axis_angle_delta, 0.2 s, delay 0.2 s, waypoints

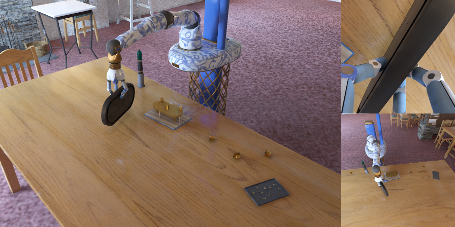R 702 100 153, 4 -1 -100, 42 -91 2, 11, tips 0 -26 147, 5 6 146, -5 6 146. Base. Camera 1458 1300 933, -58 -61 -54, -73 69 0

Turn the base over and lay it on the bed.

position: -3.0 5.6 0.6; rotation: -0.35 -0.31 0.88 35.9; gripper: 3.3; thumb: 0.0 3.4 -2.0; index: -3.3 -2.2 -3.6; middle: 3.3 -2.2 -3.6
base: 0.0 0.0 0.0
